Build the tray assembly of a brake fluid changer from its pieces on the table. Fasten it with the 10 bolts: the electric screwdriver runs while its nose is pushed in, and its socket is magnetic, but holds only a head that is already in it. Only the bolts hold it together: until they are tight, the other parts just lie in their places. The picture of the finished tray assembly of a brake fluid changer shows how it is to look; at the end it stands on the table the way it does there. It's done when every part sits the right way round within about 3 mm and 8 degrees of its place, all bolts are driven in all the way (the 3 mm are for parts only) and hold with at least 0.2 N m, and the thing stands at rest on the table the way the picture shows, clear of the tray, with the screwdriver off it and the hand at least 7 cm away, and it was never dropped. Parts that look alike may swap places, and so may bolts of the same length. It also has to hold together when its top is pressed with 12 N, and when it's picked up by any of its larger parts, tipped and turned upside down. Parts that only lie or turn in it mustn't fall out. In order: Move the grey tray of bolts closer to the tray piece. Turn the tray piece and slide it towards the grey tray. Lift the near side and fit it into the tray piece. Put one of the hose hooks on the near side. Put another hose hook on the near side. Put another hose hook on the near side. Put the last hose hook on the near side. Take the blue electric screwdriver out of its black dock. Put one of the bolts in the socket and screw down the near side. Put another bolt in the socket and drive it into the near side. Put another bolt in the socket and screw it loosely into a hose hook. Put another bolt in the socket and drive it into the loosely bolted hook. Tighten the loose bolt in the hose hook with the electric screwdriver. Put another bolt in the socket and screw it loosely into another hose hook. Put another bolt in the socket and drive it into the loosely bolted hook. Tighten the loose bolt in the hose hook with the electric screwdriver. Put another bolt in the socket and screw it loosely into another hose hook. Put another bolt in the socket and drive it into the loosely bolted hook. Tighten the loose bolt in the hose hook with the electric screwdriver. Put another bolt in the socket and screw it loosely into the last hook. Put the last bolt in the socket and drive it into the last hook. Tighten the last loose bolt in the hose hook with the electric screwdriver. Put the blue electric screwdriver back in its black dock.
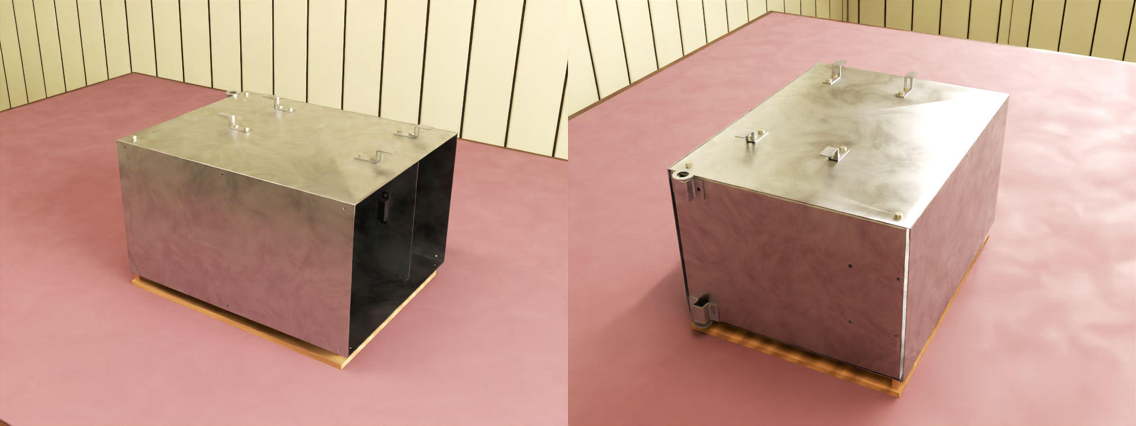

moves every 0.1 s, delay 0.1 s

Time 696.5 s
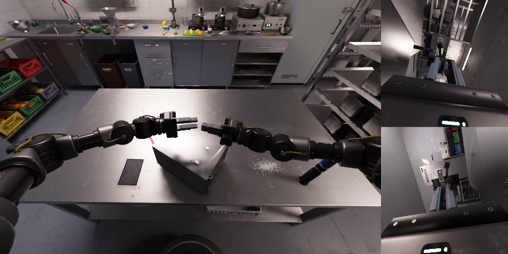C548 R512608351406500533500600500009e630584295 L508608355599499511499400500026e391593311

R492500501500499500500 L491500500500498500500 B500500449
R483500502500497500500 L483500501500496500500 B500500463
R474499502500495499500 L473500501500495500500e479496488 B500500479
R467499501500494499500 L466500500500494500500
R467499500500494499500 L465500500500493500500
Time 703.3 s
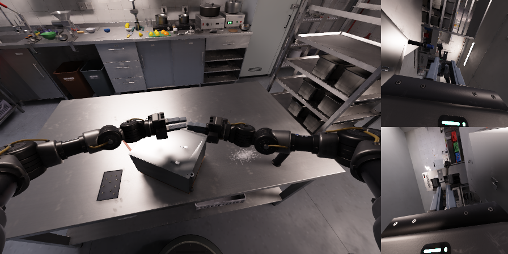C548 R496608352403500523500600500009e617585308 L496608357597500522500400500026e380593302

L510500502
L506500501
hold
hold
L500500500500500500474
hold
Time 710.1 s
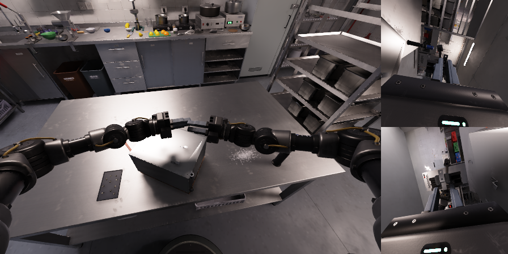C548 R497608352403501523500600500026e617585308 L499609358597500522500400500009e382594304

R523500496 L493501498502500502500
R532500495500500499538 L486503497504500505500
R540500496500500495500 L478506496509501510500
R546501496500500492500 L472508495514502516500
R548502498499499487500e531466480 L471509494518504521500
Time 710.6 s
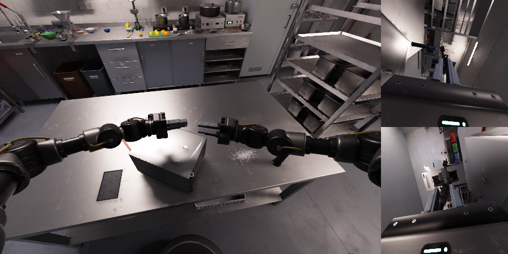C548 R512608350403505523505600500037e630579299 L493610357597507522509401491009e375588301

R548503499498499483500 L473509494521505524500
R549503501498499480500 L475510495522507526500
R550505500498499478500 L476510496522509527500
R549505501498498476500 L478510496521512526500
R548506501498498475500e510462489 L479510496520513526500e499463507
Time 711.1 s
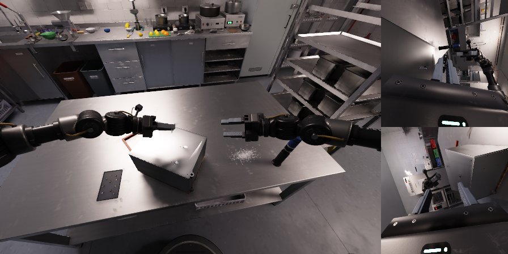C548 R534610349408532522532595497064e640564291 L481615355591536521542420458009e369574301

R548505501497498475500 L478510496519515526500
R549505502497498475500 L478509497518516526500
R548504501497497474500 L479509496517518526500
R548504501497497474500 L479509496515520525500
R548504501496497474500e491468507 L478509496514522525500
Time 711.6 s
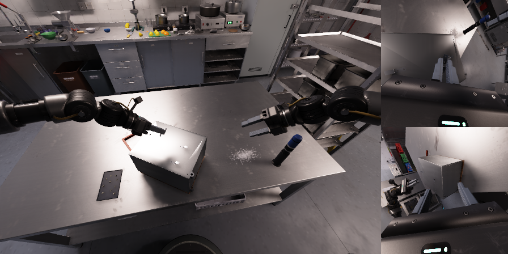C548 R561613349431571516571570495064e643545287 L469620353570570516551467421009e371554306

R548504501496497474500 L478509497512523525500
R550503502496496474500 L478509496511524524500
R552503502496496475500 L477509496509525523500
R553503502496497476500 L477510496507526523500e524473513
R553503501496497477500 L476510496506526523500
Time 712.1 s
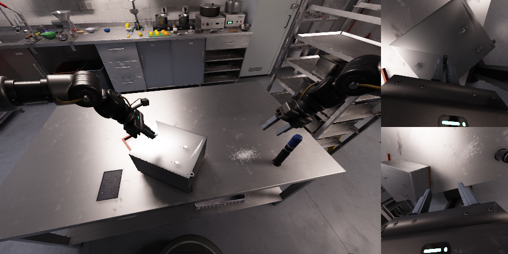C548 R584614349462592508592538496064e639534290 L458624351545589509524498403009e378543311

R553503501496497478500e485482512 L475510495504527522500
R552503501496497481500 L474512495502527521500
R548505502497497485500 L474514495500525519500
R543507502498498489500 L475516495499522517500
R534508502499499493500 L479515496499516512500
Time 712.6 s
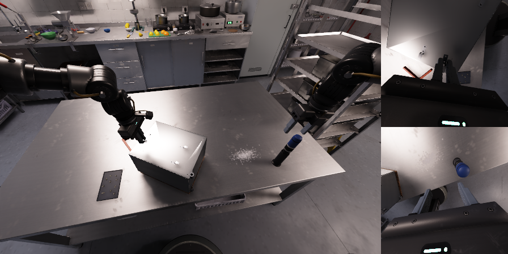C548 R612617350495600501600505500064e634528294 L444631349509600501472504404009e393534318

R523506501 L485514497499510507500
R513504500 L491510498
R506501501500500499500 L495506499500501501500
R503501501 L498503499
L499502500
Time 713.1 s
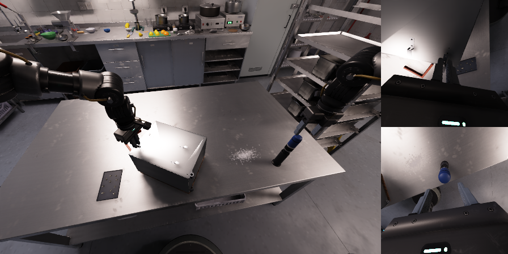C548 R621619350500600500600500500064e634529294 L438636348500600500460500408009e394535319

R501501500
hold
hold
hold
hold
hold
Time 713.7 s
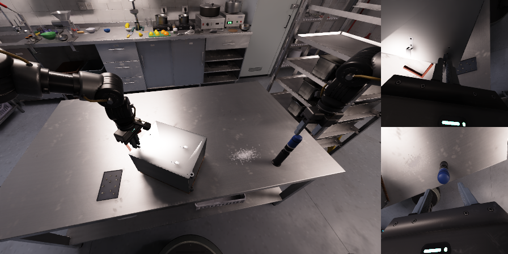C548 R621619350500600500600500500064e634529294 L438637348500600500461500408009e394535319

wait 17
L501500499
L503501498
L506503496
L508504494
L508505494
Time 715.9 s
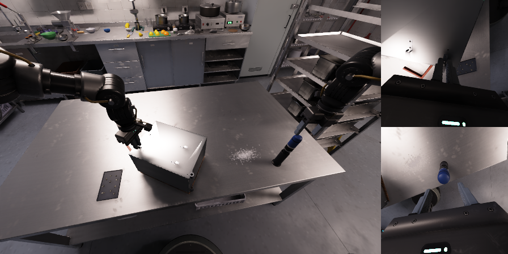C548 R621619350500600500600500500064e634529294 L440638346500600500460500408009e395536319

L506505496
L503505497
L501504498
L500504499
hold
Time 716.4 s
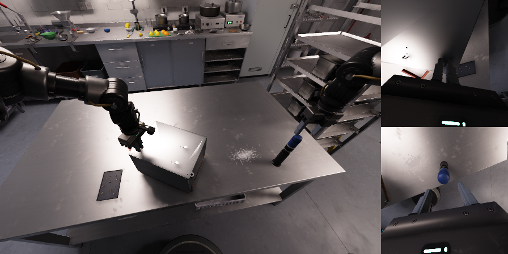C548 R621619350500600500600500500064e634529294 L442640345500600500461500408009e396537320

L500502500
hold
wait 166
L500501500500500500517
R500503501
R500507502
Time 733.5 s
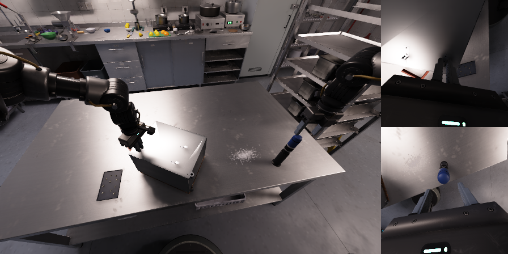C548 R621619350500600500600500500064e634530294 L442640345500600500460500408019e396538321

R500515504
R500524506e498518509
R500531507
R500535506e499529509 L500499500
R500536504 L500495500
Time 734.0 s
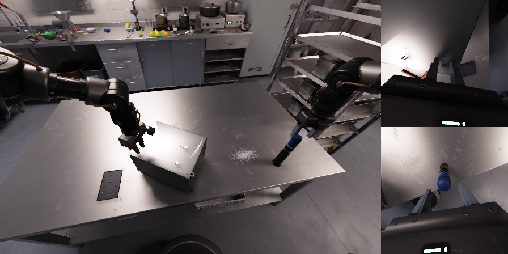C548 R621630353500600500600500500064e633538298 L442640345500600500460500408026e396538320

R500536501 L500489500
R500531500e500523504 L500486500
R500525499 L500489499
R500518499 L500493500
R500511500 L500497500
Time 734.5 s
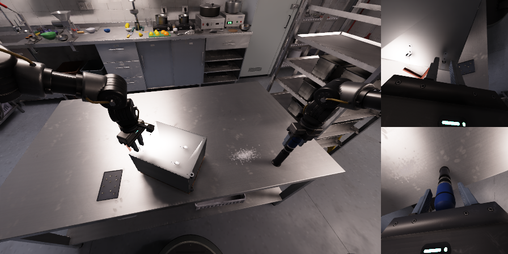C548 R621645353500600499600500500064e633548300 L442636345500600500461500408026e395535320

R500505501
hold
hold
R500500499500500500460
R500500499500500500460
R500500500500500500460
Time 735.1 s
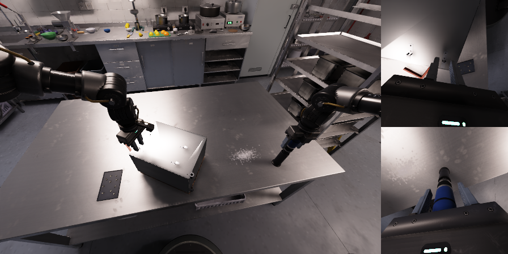C548 R621648354500600500600500500064e633550301 L442636345500600500461500408026e395535319

hold
R499499500500500500460
R500500499500500500463
hold
hold
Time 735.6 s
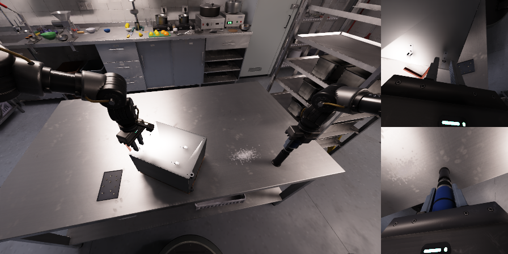C548 R621648353500600500600500500037e633550301 L442636345500600500461500408026e395535319

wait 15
R500499500 L499499499500500500483
R500498500 L496497498500499500500
R500496500 L492495497500496500500
R500490500 L486494495500489500500
R499482500 L480495493500482500500
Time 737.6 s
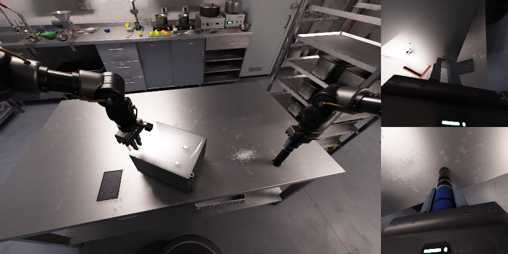C548 R621648353500600500600500500037e633549300 L439634344500600500464500407009e392534317

R498472500 L476496491500472500500
R499465500 L474499491500465500500e477501487
R499459499 L475502491500459500500
R500456499 L477505492500457500500
R500454500 L480506492500456500500
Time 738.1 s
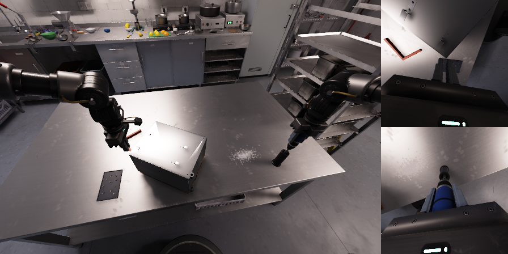C548 R621635353500600500600500500037e634543298 L429633341500600500512500401009e383535313

R501455500e498474495 L481507493500455500500
R500459500e496472496 L482508494500454500500
R499466500 L483509495500454500500
R499476500 L484509495500454500500e488508492
R500486500 L485510495500454500500
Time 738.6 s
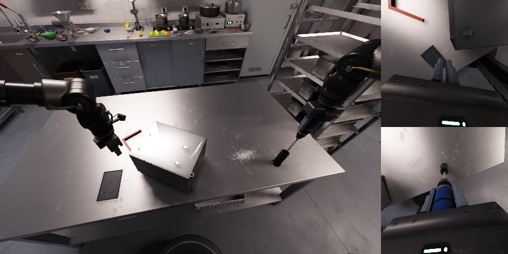C548 R621614353500600500600500500037e633531296 L420637338500600500579500439009e375540308

R500493500 L486510495500454500500
L487510495500454500500
L487510495500454500500
L487510495500454500500e491508493
L487510495500454500500
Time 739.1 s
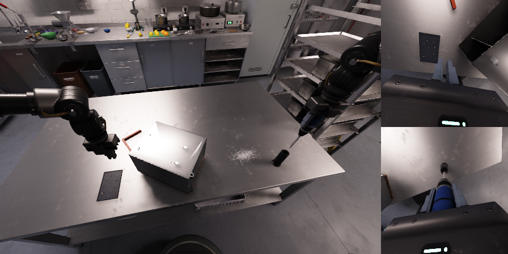C548 R621611354500600500600500500037e633529295 L412643335500600500597500523009e368546303

L488511495500455500500
L489513495500455500500
L490512496500455500500
L490513496500454500500e495509494
L490513497500454500500
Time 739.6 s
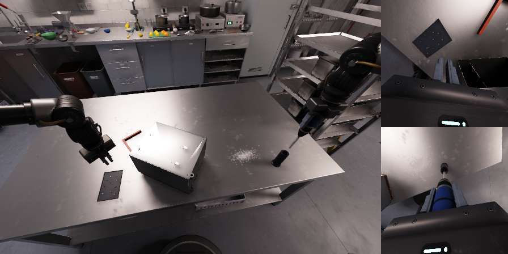C548 R621612354500600500600500500037e633530295 L407649333500600500558500581009e364552300

L490514496500453500500
L490515496500454500500
L491516496500454500500
L491516497500454500500e497511496
L492517497500454500500
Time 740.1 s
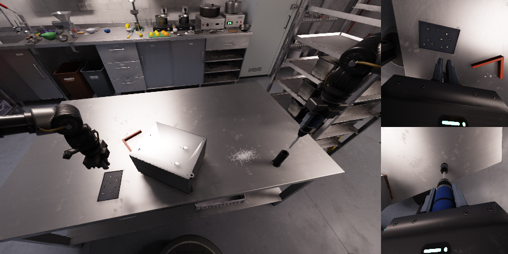C548 R621612354500600500600500500037e633530295 L402657332500600500481500598009e362558297

L492518497500455500500
L493519497500455500500
L493521497500456500500
L494524498500457500500e500515498
L494526498500460500500
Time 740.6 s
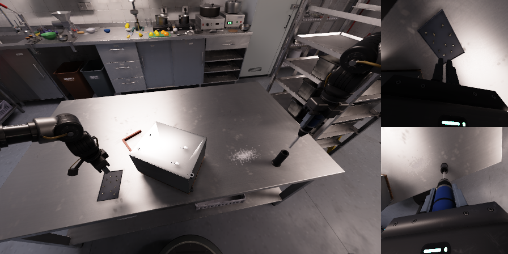C548 R621612354500600500600500500037e633530295 L398666330500600499417501555009e361565294

L495526498500466500500
L496524499501475500500
L497520499501484500500
L499515499500492500500
L499509499
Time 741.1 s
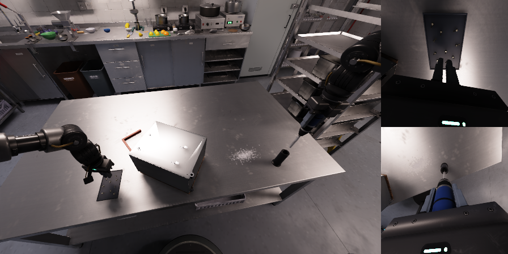C548 R621611354500600500600500500037e633529295 L396677330500600500400500505009e362572294

L500505499
hold
L500501499
hold
hold
L499500500
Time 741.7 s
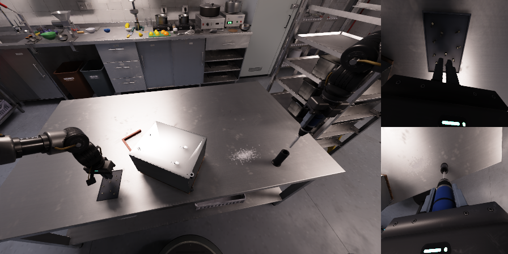C548 R621611354500600500600500500037e633529295 L396680330500600499400500503009e362574294

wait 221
L500503499500499500500
L500506499
L501510499500499500500
L501512499501498500500
L500511499
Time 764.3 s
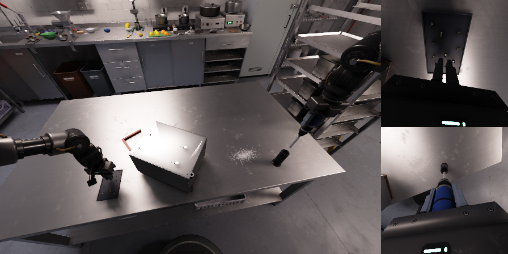C548 R621611354500600500600500500037e633529295 L396683329500600499400500502009e363576294

L499509499
L500506500
L500504499
hold
L499501499500500500503
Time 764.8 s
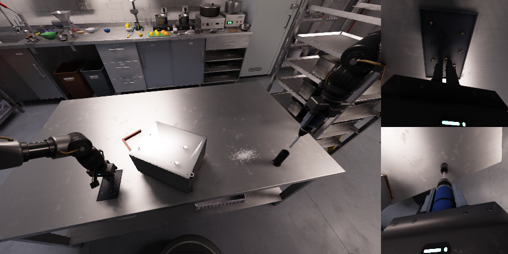C548 R621611354500600500600500500037e633529295 L396686329500600500400500500009e364578294

L499501499500500500503e501498503
L499501499500500500503
L499501499500500500503
L499501500500500500495
hold
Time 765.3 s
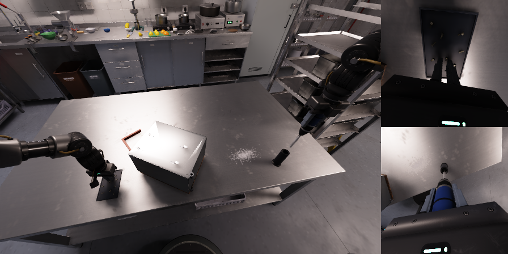C548 R621610354500600500600500500037e633529295 L396686329500600500400500500011e364577295

hold
hold
hold
hold
hold
hold
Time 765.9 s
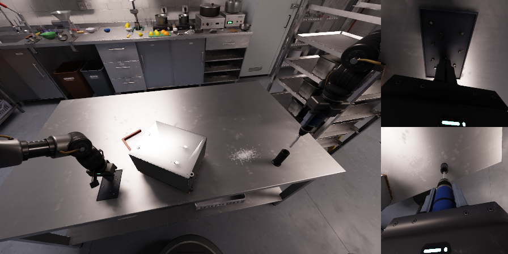C548 R621610354500600500600500500037e633529295 L396686329500600500400500500003e364577295

L499501499500500500495
hold
hold
L500501499
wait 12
R498497499 L500499499
R496495499e498493500 L501493499
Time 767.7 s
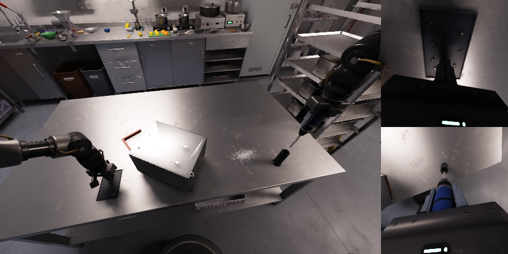C548 R621610354500600500600500500037e633529295 L396686329500600500400500500002e364577295

R492492499e496488500 L502483501500503499500
R486489499 L504471502501508499500
R480486498500500501500e494488501 L506462502502516498500
R475484499500500502500 L509455502503525496500
R470482499500500503500e491487503 L512454503504532495500
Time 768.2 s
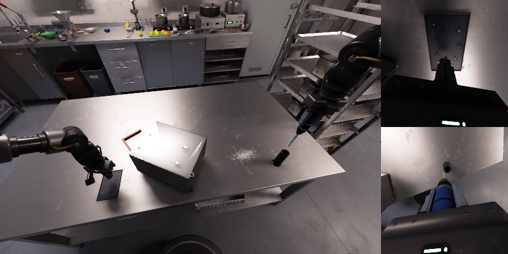C548 R615607353499600500600501500037e630524296 L398674330502600502401502516002e360568292

R466482499500500503500e489484503 L515456504506538495500
R464483499500500504500 L517460505507542496500
R464484499500500505500 L518464505508543496500
R464485499500500506500e492492503 L520468505509544496500
R464486499500500506500 L521471505511544497500e496485496
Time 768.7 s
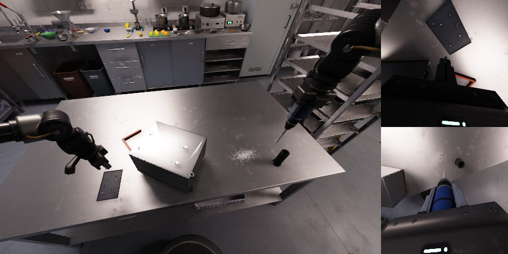C548 R600599353494600500600506500037e627519297 L406654332512599508429503571002e356559289

R463485499500499506500 L522472506512544498500
R463485499500500506500 L521474505513544498500
R462485499500500507500 L522476506514543498500
R462486498500500507500 L523478506516542499500
R463486498500500507500e494495505 L524479507517542500500e501491501
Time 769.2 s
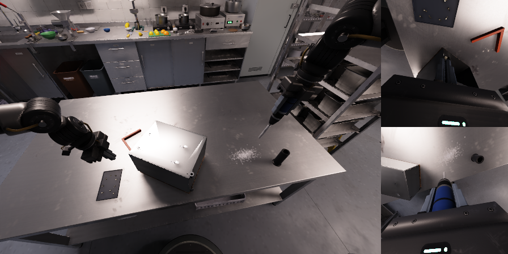C548 R581592353483599500599517500037e623516299 L416640335525596514498486599002e355553287

R463487498500500507500 L525479507518542501500
R463487499500500507500 L525481507518540501500
R463488498500500508500 L526483507519540502500
R462488498500500508500 L527483507520540502500
R462489499500500507500 L527483507521539503500
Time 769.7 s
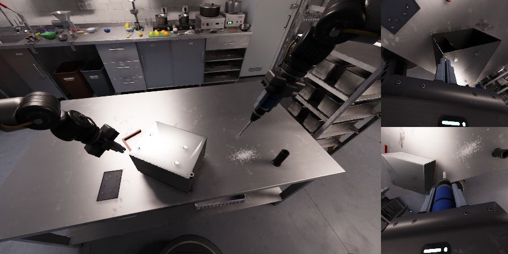C548 R562587352471596500596529500037e619516302 L429631338537591521562459567002e356551289

R462489499500499507500 L528483507523539503500e505496506
R463489499500500507500 L528484508524538504500
R462490499500500507500 L530485508525538504500
R462490500500500506500 L532486508526538505500
R462491500500500506500 L533488508527537506500
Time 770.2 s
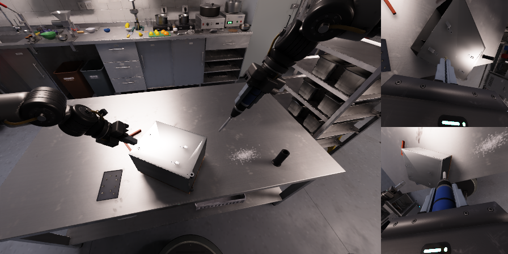C548 R541581352459591500591541500037e613517308 L445622343549583528587453487002e360549294

R462492499500500505500 L535488508528536506500e512499515
R463493498500500505500e484502511 L537490508528534506500
R464495498500500504500 L540491509529533507500e518502519
R468498498500500503500 L542495509528531507500
R470496500501500503500e484500509 L545494511527529507500
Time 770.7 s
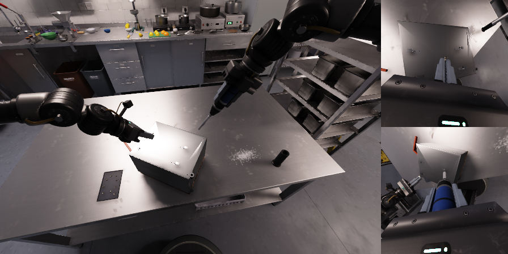C548 R522578352452588499588548500037e604518313 L464616347559574533562486423002e368549303

R475499500 L545499510524524506500
R481502499 L540504509518517504500
R488503499 L532508507512511502500
R492500499 L523507505506506501500
R495499499 L516506502
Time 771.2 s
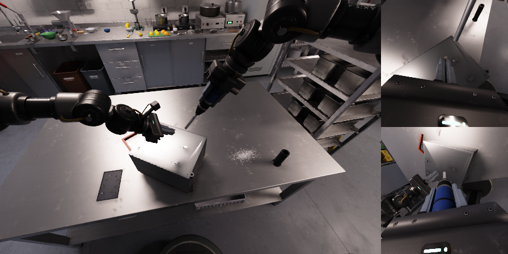C548 R512580352451587500587549500037e599519316 L482618352564568536534516407002e379554312

R497499499 L508504501
R498499499 L504502500
L501501499
L501500499
hold
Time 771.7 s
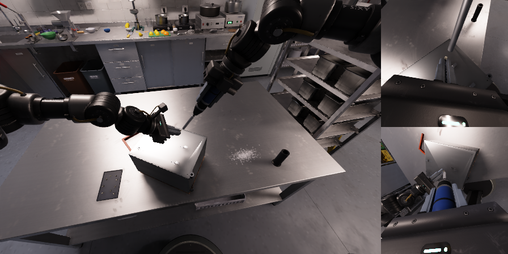C548 R510580352451587500587549500037e598519317 L487620353565567536532518407002e383556315

hold
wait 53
R498500500
R497501501
R496504501
R495505501
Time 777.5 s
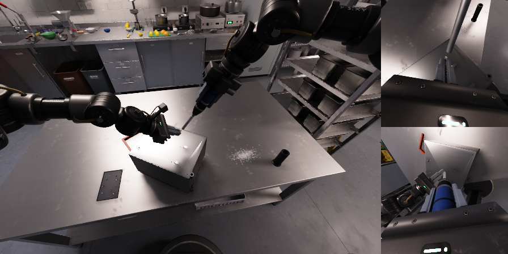C548 R509581352451587500587549500037e597520317 L487620352565567536532518407002e383556315

R495506500
R496505500
R497505499
R497505499
R497505499
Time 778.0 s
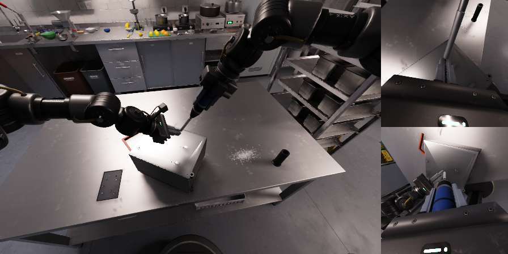C548 R507584352451587500587549500037e595522319 L487620352565567536532518407002e383556315

R497504499 L500498500501500500500
R497504499 L501497500
R497504499
hold
hold
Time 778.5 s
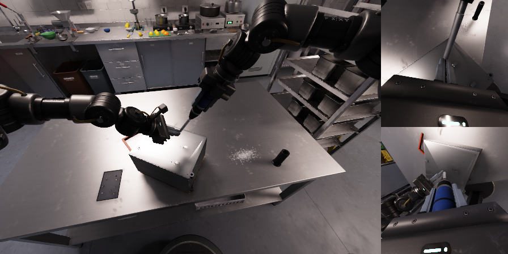C548 R506586352451587500587549500037e595523319 L486621352564568536532519407001e383556315

hold
hold
hold
hold
hold
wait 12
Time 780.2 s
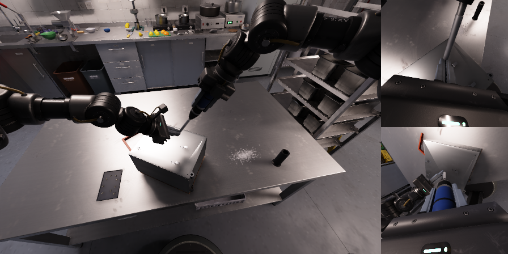C548 R506586352451587500587549500037e595523319 L486621352564568536532519407001e383556315

hold
hold
hold
hold
hold
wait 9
